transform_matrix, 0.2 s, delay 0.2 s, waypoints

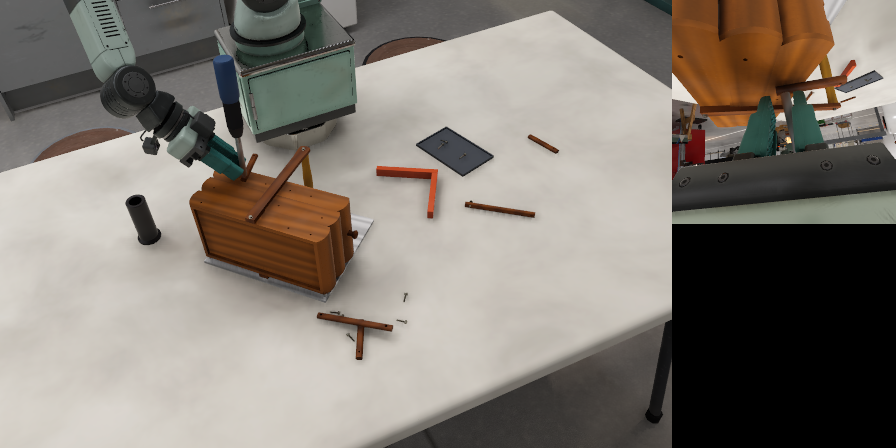R 316 -211 186, 29 61 -74, -90 43 0, 21. Camera 1240 -337 920, -67 22 -70, 39 92 -8
matrix: -0.321 -0.902 0.288 0.316 -0.668 0.431 0.606 -0.211 -0.671 0.003 -0.741 0.186; gripper: 0.021

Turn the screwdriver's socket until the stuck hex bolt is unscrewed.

matrix: -0.508 -0.730 0.456 0.312 -0.540 0.683 0.491 -0.209 -0.671 0.003 -0.742 0.186
